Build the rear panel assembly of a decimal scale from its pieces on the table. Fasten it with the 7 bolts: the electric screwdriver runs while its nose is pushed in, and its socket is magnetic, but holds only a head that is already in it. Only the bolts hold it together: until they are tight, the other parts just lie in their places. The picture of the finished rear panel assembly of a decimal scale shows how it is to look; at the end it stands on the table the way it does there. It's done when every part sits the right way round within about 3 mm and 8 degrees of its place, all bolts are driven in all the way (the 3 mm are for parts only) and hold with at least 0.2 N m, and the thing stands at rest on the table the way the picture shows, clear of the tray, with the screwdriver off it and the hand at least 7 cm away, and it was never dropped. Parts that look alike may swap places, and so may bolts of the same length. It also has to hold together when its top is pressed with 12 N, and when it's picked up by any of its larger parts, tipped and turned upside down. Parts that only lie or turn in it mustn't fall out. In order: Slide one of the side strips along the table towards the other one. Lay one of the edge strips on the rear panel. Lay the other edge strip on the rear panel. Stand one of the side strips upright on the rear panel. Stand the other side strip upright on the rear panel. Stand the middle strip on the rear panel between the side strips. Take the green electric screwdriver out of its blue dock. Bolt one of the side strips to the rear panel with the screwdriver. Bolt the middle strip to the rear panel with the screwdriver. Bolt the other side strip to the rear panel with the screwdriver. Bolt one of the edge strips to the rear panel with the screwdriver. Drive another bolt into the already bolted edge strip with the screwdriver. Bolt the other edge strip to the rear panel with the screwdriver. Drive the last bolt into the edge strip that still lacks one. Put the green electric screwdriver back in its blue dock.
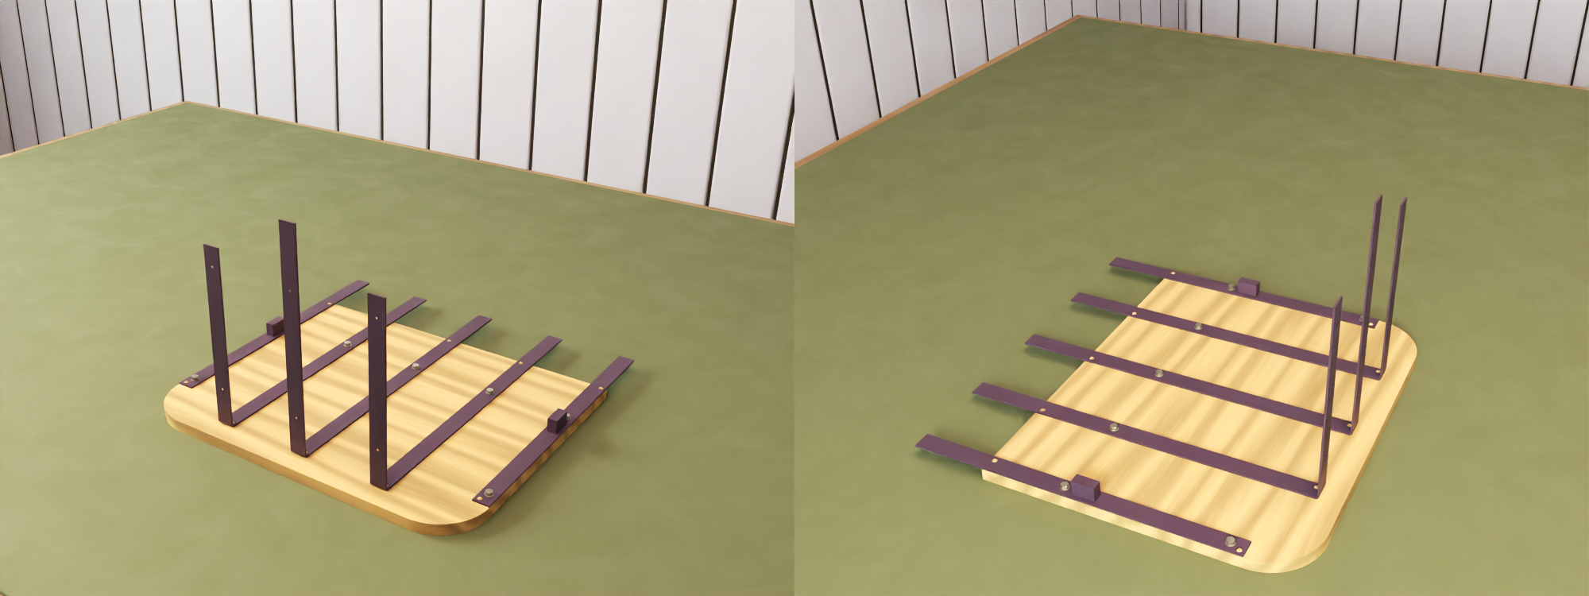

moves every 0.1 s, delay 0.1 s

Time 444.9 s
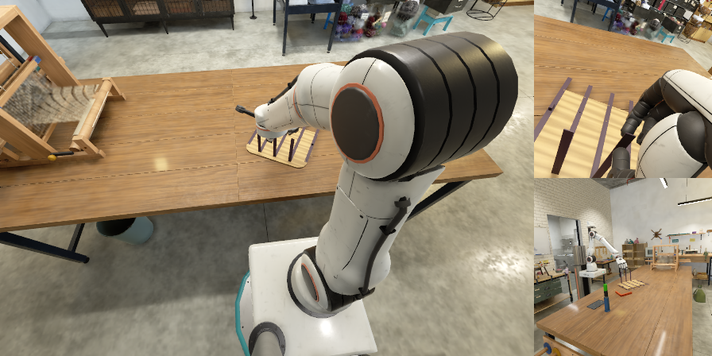C558 R510654401489597521552488585006t524547654i525587657m509561605r486557593l470556585e530528284

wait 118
Rt500503501i500496500
Rt500504501i501495500
Rt500504500i501494499
Rt500504500i501494500
Ri500495500
Rt500503500i500495500
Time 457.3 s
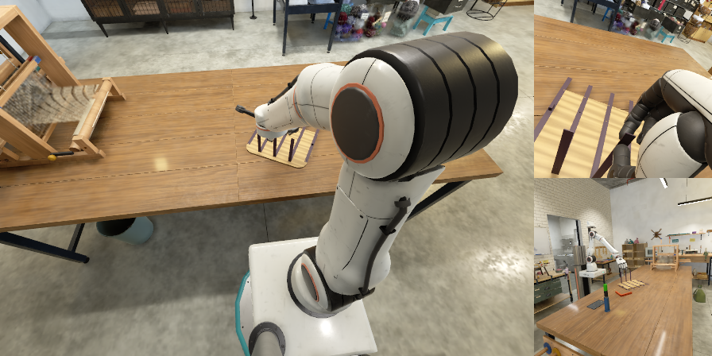C558 R510654401489597521552488585000t524553655i526579657m509562605r486557594l470556585e530528284

Rt500504500i500495500
Rt500504500
Rt500504500i500499500
Rt500501499i500498498l500500499
Rt501502498i501495497m500500496r500500496l500500496
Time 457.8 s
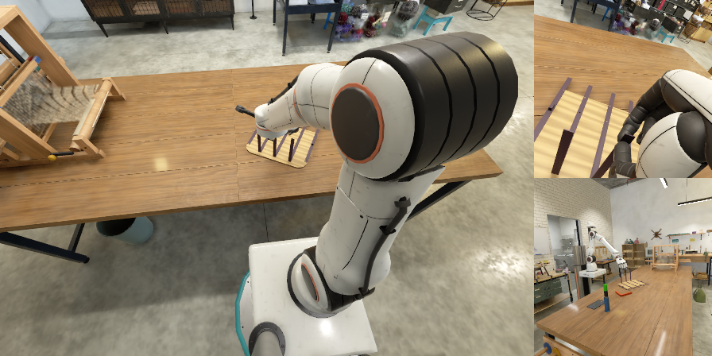C558 R510654401488597521552488585000t524557655i526576657m509562605r486557594l470556585e530528284

Rm500499495
Rt501503498r500500496l501501496
Rm500500495r500500496l501501496
Rm500500495r500500496
Rm500500496r500501496l500500497
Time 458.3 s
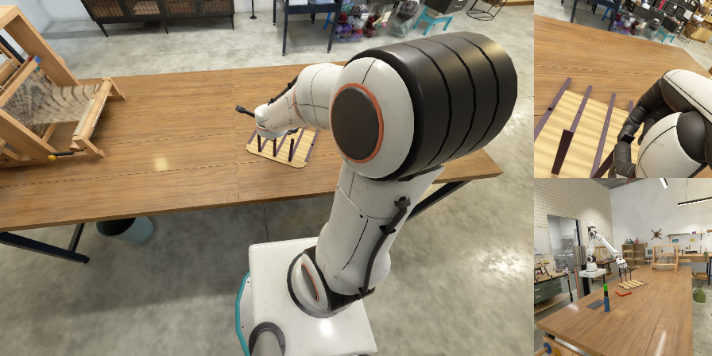C558 R510654401489597521552488585000t525556654i527574657m509561597r486557587l471557578e530528284

Rm500500496r500501496l500501497
hold
Rm500501497r500501497l499501498
Rm500502498r499502498l499501499
hold
hold
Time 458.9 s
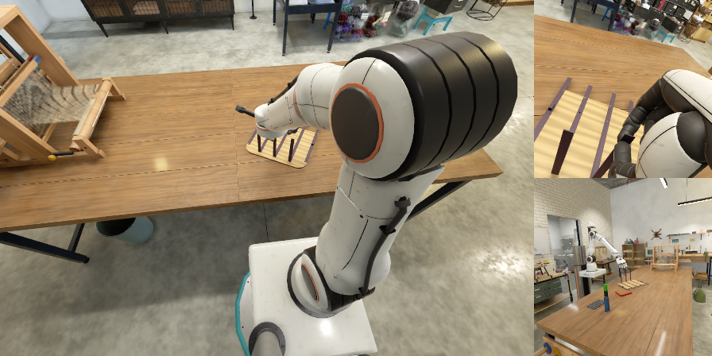C558 R510654401489597521552488585000t525556654i527574657m509563592r486560582l469558574e530528284

hold
hold
hold
hold
hold
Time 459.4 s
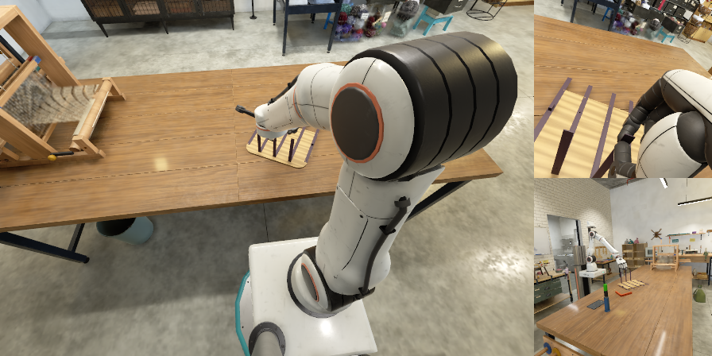C558 R510654401489597521552488585000t525556654i527574657m509563592r485560582l469559574e530528284

hold
hold
hold
hold
hold
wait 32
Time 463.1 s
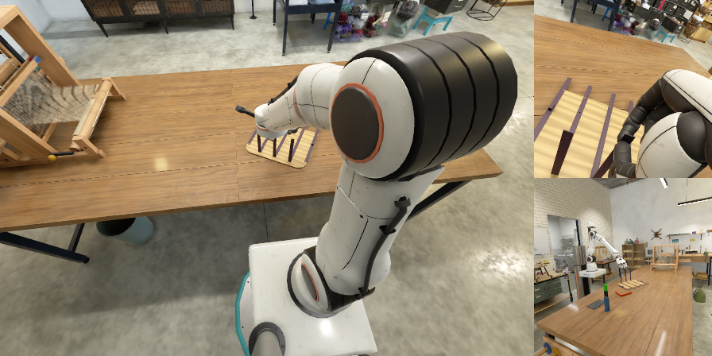C558 R510654401489597521552488585000t525556654i527574657m509563592r485560582l469559574e530528284

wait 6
R500500500500499500500
R500499499500498500500
R501499499500498500500
Rt500503499
hold
hold
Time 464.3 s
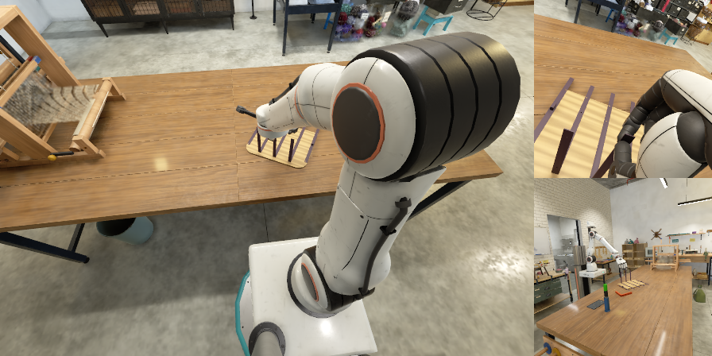C558 R510654401488597520549488586000t525556654i527574656m509563592r485560581l469559574e531527284

hold
hold
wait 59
R500499499500501500500
hold
hold
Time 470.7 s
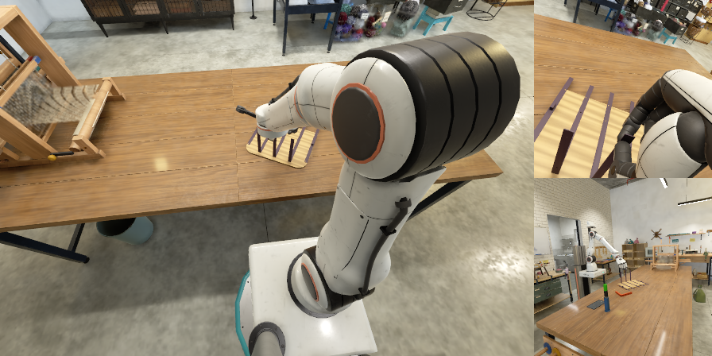C558 R509654401488597520550488586000t525556654i527574656m509563592r485560581l469559574e531528284

R501499500
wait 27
Rt501503498
hold
hold
hold
hold
hold
hold
hold
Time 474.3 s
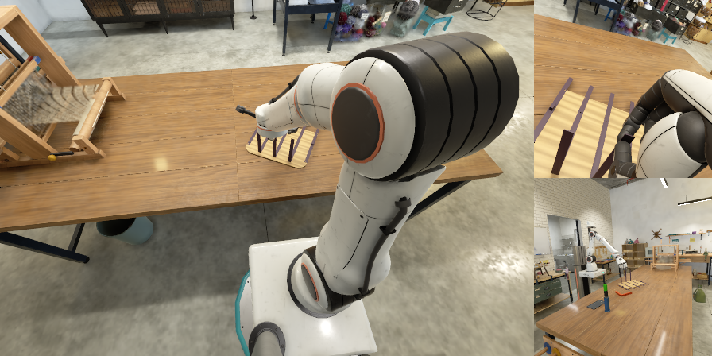C558 R510654401488597520550488586000t525556654i527574656m509563592r485560581l469559574e531528284

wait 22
R501500499500501501500
hold
hold
hold
hold
hold
hold
